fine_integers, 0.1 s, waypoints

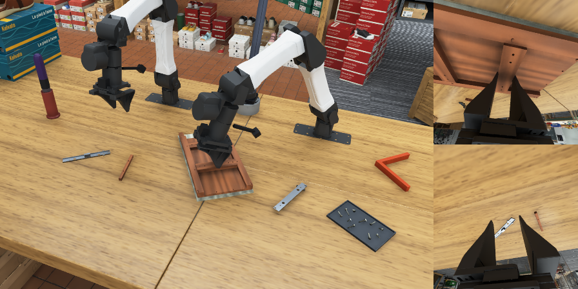R 339 -338 115, 20 0 -98, 7 100 1, 48. L 402 24 40, 19 -28 -94, 83 56 0, 27. Camera 1211 289 725, -77 -26 -59, -34 94 3
33875,-33769,11478,1026,29369,39,4827,40164,2383,4009,13243,25001,-2260,2721

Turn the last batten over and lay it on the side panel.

33872,-33755,11470,973,29315,106,4827,40155,2387,3637,13194,24966,-2386,1738
